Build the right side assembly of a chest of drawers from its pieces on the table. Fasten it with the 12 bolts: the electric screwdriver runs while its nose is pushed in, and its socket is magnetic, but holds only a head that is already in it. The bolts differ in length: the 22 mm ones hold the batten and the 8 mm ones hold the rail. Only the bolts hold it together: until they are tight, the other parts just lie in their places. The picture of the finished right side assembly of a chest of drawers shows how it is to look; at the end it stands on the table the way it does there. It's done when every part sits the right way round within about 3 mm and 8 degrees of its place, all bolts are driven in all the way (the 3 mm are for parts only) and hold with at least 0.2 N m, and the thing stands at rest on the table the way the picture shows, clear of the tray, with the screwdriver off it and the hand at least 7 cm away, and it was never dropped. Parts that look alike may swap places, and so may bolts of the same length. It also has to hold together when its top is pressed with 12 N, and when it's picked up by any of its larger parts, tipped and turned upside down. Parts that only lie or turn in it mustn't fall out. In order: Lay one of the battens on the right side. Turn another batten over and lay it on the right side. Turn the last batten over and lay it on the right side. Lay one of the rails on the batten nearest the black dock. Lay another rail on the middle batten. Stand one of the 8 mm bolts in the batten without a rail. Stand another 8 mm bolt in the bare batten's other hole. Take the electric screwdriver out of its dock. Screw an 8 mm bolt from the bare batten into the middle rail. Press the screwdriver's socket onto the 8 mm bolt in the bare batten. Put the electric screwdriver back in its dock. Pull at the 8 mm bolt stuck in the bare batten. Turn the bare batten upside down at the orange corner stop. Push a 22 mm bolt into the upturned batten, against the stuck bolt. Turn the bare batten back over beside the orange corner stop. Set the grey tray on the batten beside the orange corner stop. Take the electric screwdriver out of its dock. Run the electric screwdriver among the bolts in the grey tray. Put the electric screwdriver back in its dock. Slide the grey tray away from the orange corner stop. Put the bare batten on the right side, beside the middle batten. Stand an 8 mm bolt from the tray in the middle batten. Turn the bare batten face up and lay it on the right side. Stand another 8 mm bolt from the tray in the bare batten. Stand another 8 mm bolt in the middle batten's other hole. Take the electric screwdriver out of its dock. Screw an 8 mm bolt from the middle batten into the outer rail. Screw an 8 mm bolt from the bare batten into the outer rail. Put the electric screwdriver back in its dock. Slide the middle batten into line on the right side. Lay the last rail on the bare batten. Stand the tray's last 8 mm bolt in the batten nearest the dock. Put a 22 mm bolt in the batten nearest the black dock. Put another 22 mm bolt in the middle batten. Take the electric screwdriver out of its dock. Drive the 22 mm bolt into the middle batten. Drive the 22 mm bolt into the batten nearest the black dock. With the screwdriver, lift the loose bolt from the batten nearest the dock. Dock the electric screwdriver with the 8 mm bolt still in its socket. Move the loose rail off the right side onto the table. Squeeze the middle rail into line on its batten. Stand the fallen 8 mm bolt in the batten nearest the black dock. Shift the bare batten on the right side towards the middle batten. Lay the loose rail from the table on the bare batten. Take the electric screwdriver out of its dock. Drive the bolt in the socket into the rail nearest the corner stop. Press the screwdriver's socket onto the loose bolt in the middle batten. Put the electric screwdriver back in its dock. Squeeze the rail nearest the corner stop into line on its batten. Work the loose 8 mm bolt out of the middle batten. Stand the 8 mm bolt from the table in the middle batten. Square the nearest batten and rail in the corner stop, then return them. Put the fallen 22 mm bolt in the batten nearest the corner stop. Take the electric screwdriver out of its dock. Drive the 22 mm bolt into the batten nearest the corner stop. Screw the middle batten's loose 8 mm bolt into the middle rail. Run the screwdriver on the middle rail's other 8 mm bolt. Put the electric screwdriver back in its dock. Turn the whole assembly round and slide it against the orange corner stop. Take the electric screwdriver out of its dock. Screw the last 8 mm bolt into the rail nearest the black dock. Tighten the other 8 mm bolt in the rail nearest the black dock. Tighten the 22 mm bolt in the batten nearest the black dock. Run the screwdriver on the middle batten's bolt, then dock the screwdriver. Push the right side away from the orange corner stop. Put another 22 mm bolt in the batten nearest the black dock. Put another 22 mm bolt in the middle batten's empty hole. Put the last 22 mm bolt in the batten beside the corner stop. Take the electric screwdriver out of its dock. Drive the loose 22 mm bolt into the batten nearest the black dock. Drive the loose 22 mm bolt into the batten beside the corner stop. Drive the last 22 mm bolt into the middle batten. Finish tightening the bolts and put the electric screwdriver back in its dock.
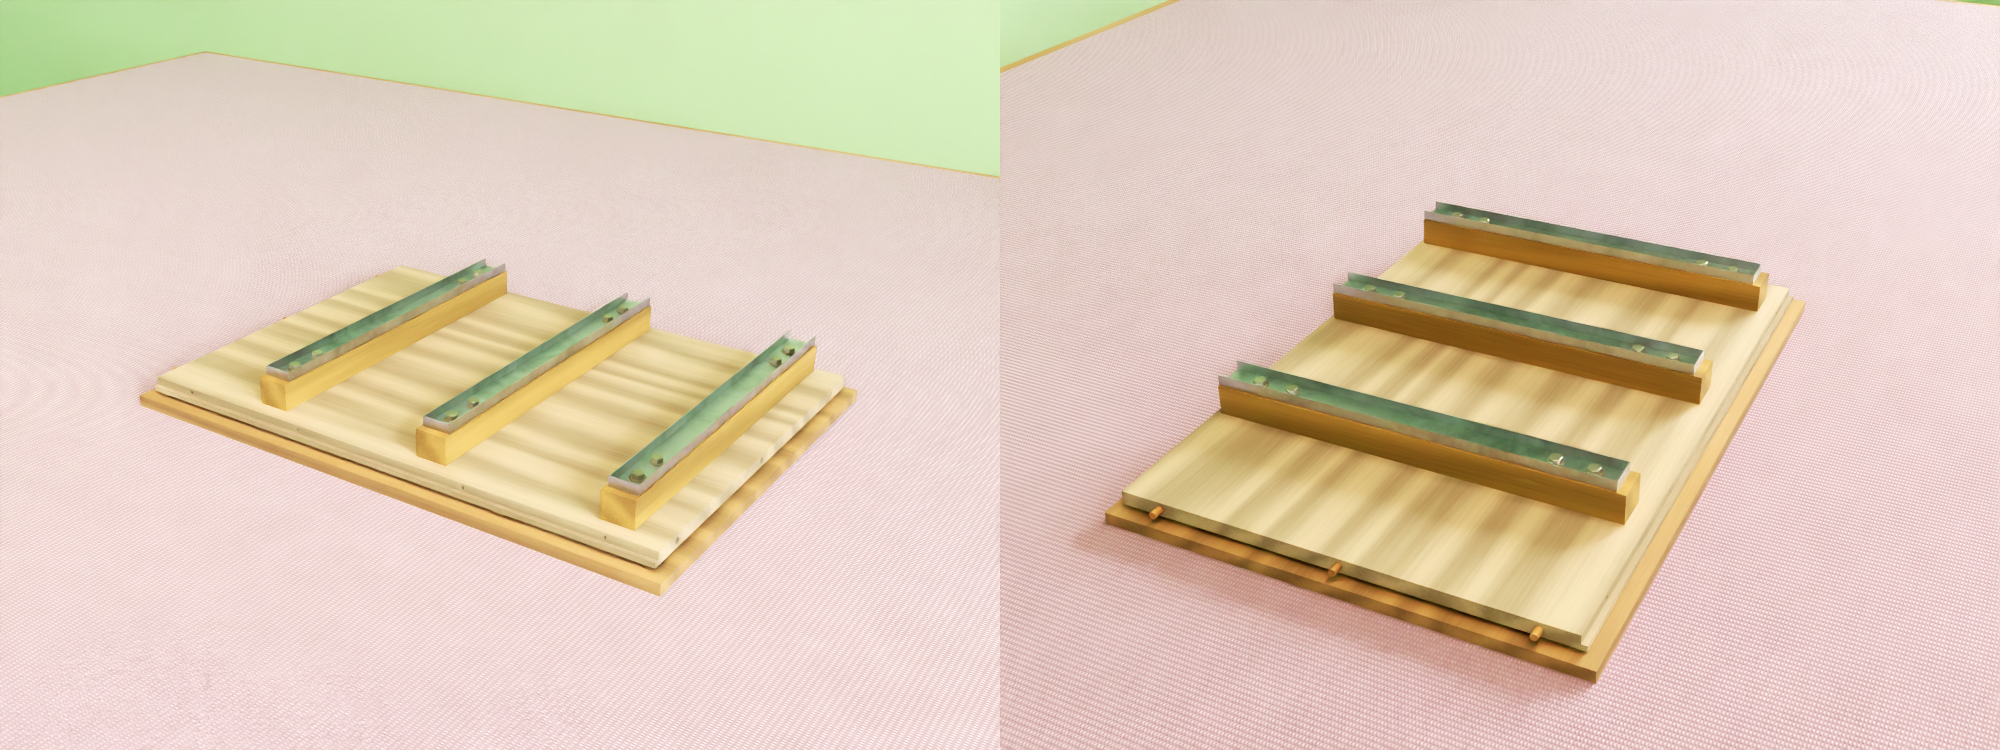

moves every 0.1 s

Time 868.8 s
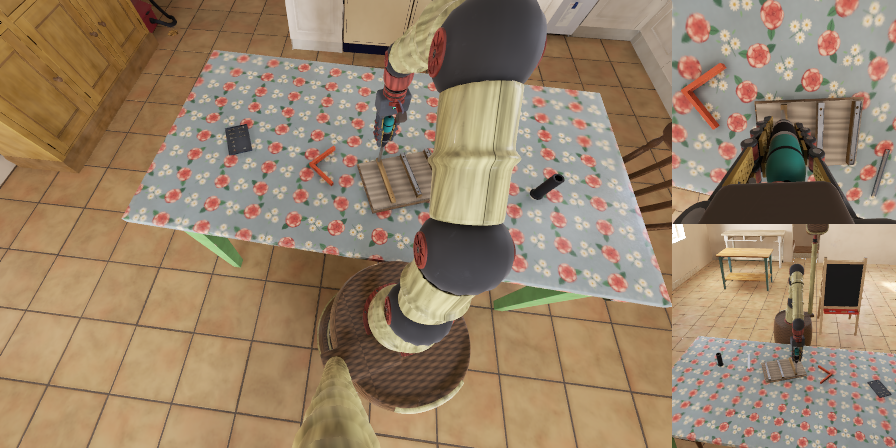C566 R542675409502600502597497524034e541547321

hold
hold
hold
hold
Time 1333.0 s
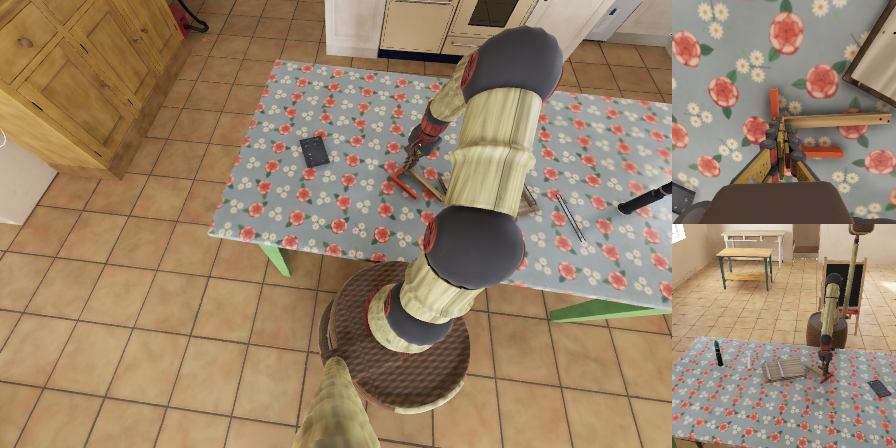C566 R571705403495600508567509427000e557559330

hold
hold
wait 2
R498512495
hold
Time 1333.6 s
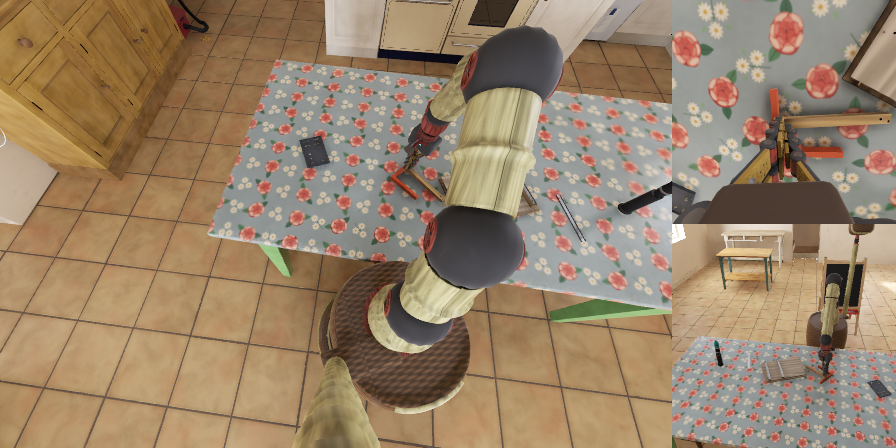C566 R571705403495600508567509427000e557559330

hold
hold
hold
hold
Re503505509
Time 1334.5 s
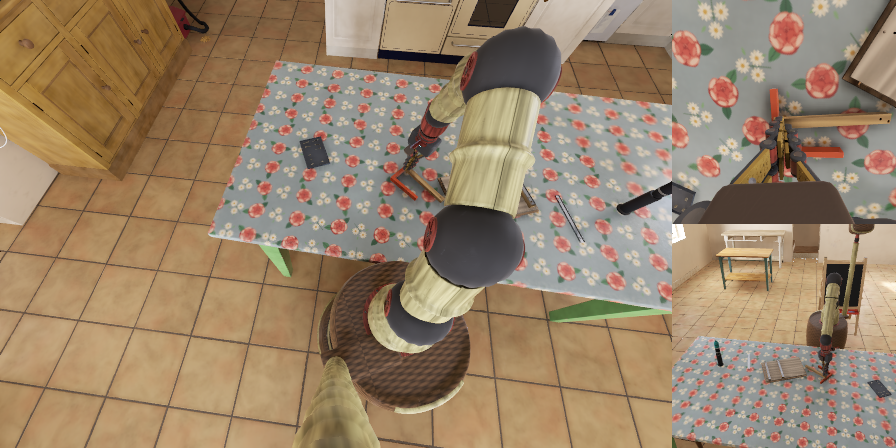C566 R571706403495600508567509427000e558560330

hold
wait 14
R498513496
R498515496
R498516495
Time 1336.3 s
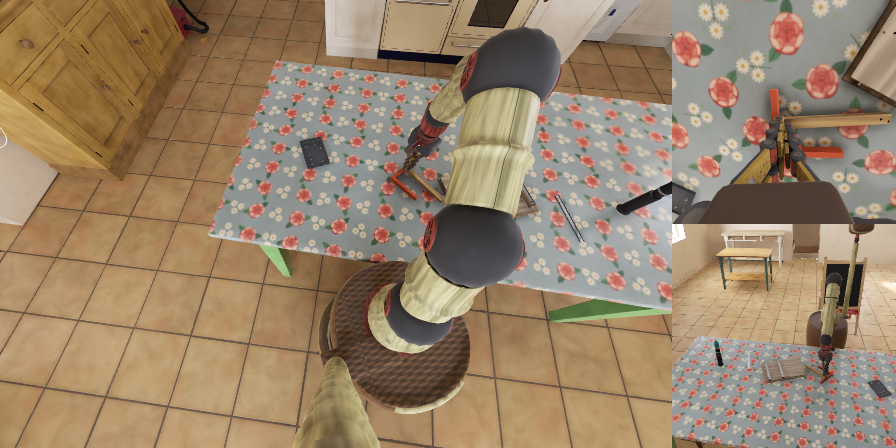C566 R571706404495600508567509427000e558560331

R498517495
R498518495
hold
hold
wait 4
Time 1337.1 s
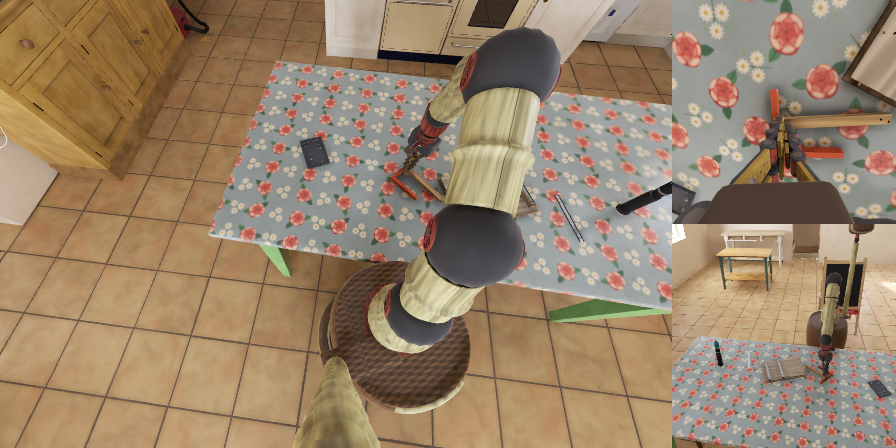C566 R571706404495600509567510427000e558560331

R498519495
hold
hold
R498518494
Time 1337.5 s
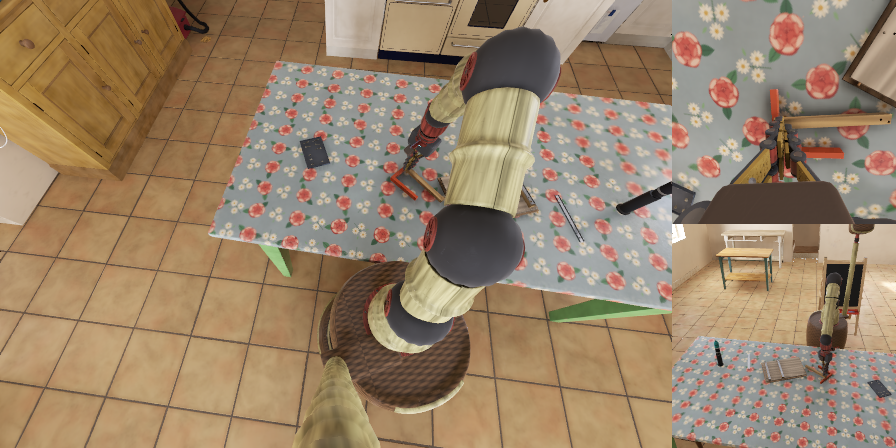C566 R571706404495600509567510427000e558560331

hold
hold
hold
hold
hold
hold
hold
hold
hold
hold
hold
R498518495
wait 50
R498519495
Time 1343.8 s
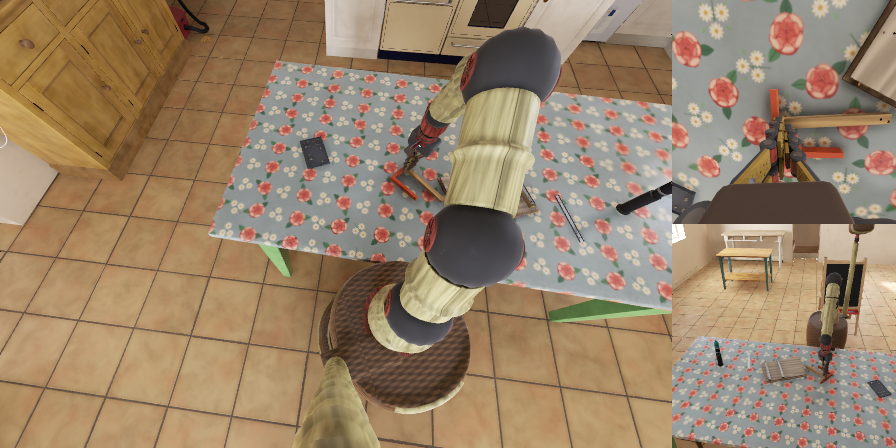C566 R571706404495600509567510427000e558560331

R497521495
R497522495
R497523494
hold
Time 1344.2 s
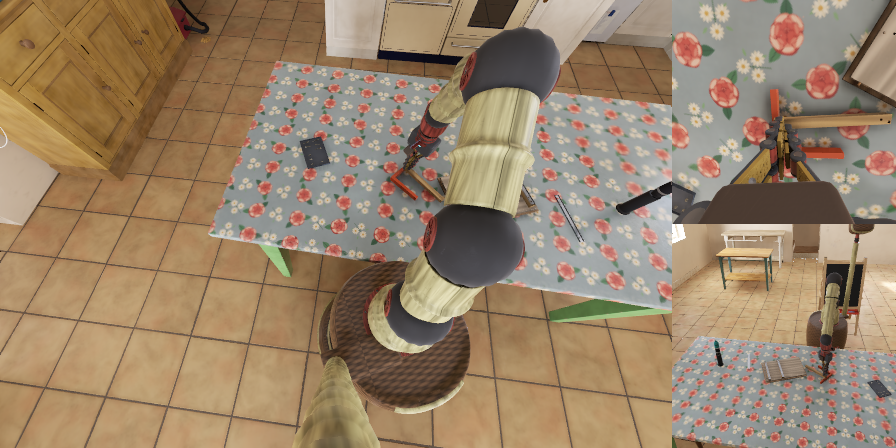C566 R571707404496599509567510427000e558560332

R497524494
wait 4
R497525494
hold
R497524494
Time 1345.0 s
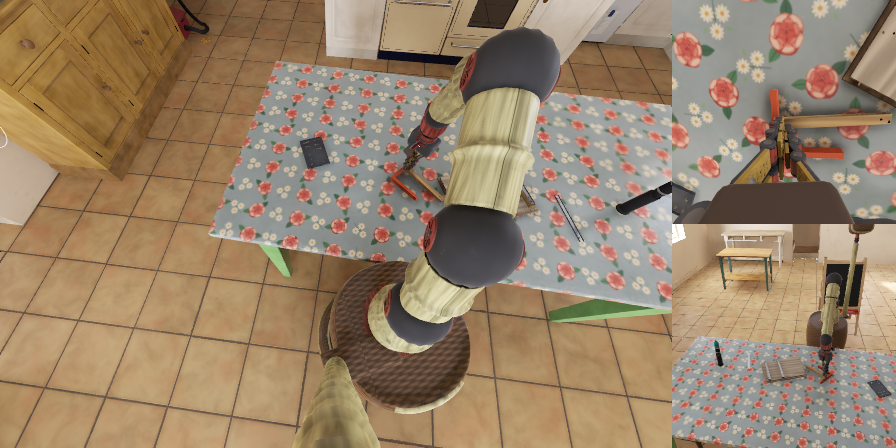C566 R571707404496599510567510427000e558560332

hold
hold
R497525495
hold
hold
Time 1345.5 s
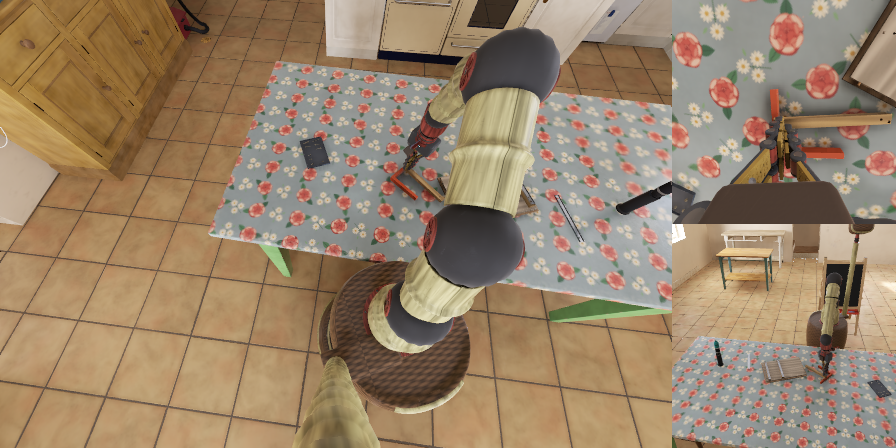C566 R571707405496599510567510427000e558560332

hold
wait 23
R497525494
hold
hold
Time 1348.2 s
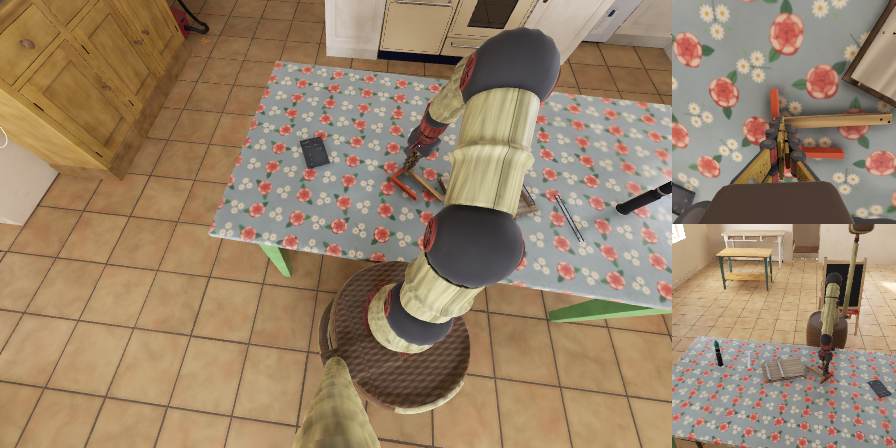C566 R571707404496599510567510427000e558560332

hold
hold
R497525494
hold
R497526494
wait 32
R497527494
hold
hold
hold
hold
hold
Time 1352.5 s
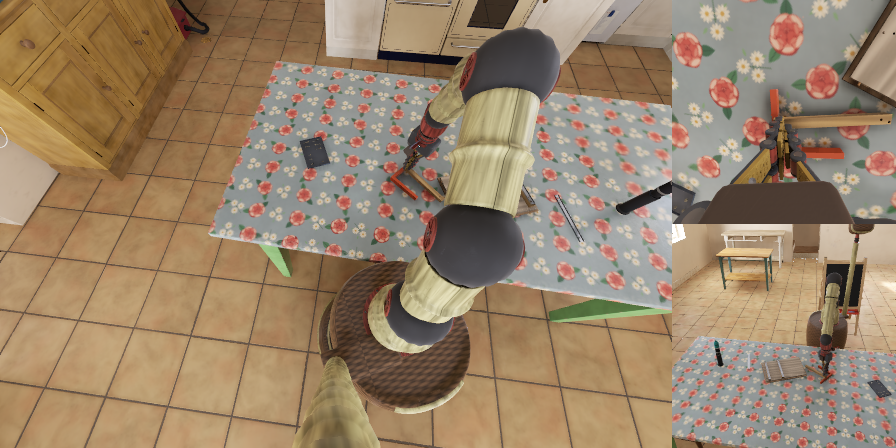C566 R571707405496599510567510427000e558560332

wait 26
R496527493
hold
hold
R497528493
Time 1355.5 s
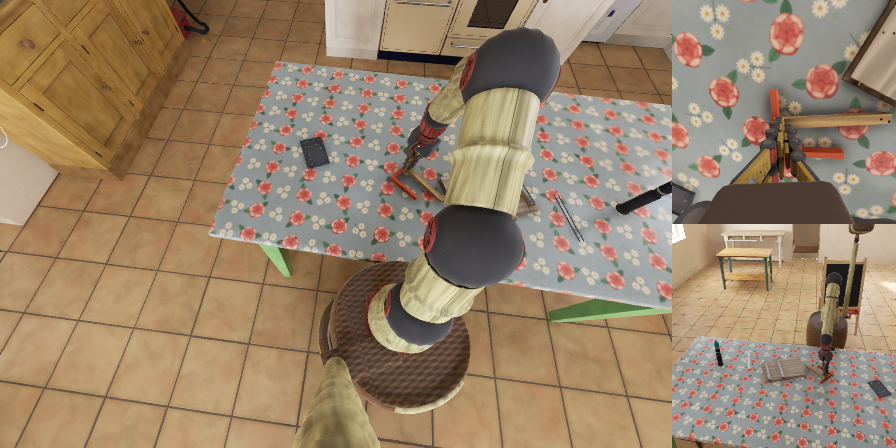C566 R571707404496599510567510427000e558560332

hold
hold
hold
hold
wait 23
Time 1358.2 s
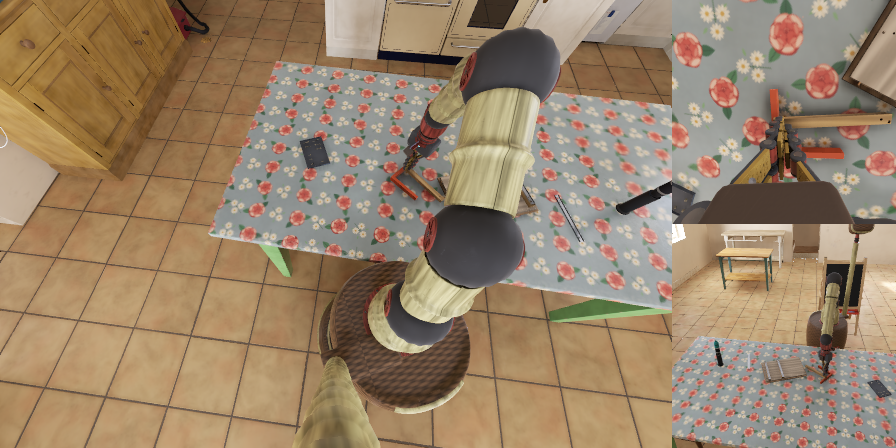C566 R571707404496599510567510427000e558560332

hold
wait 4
R496529493
hold
hold
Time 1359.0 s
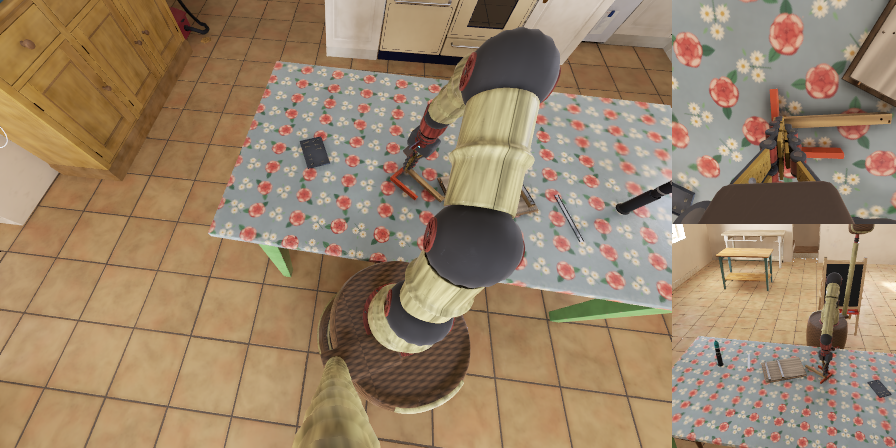C566 R571707405496599510567510427000e558560332

hold
hold
hold
hold
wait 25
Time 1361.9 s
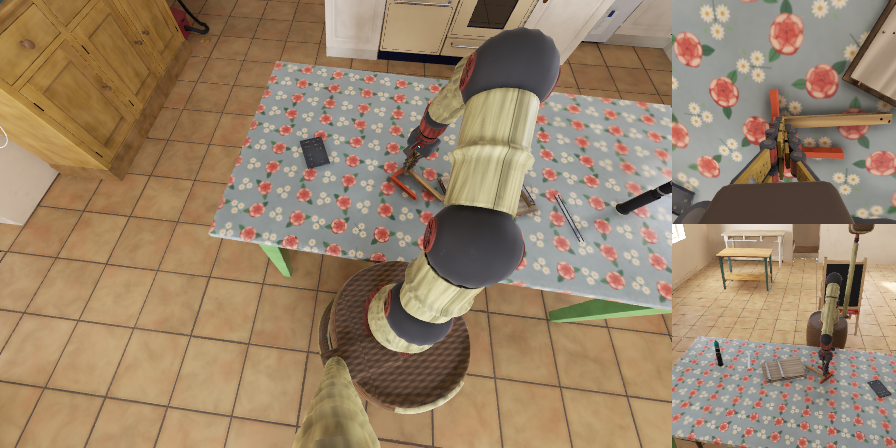C566 R571707405496599510567510427000e558560332

R497530492
hold
hold
R496530493
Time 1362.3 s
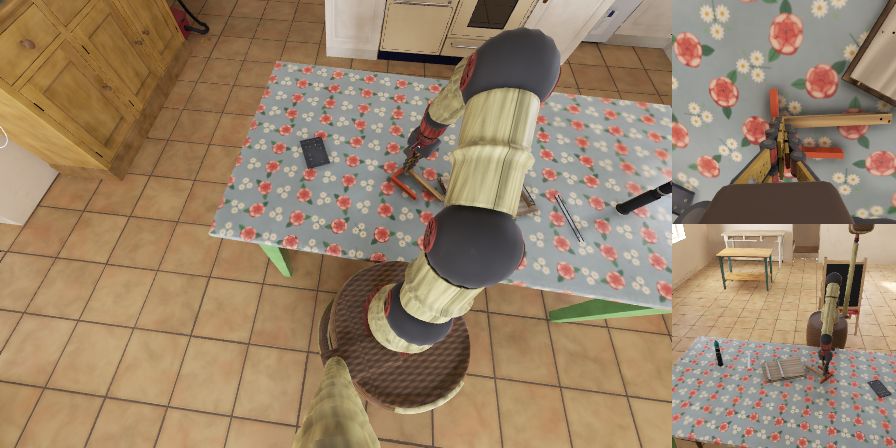C566 R571707405496599510567510427000e558560332

hold
hold
R497530492
hold
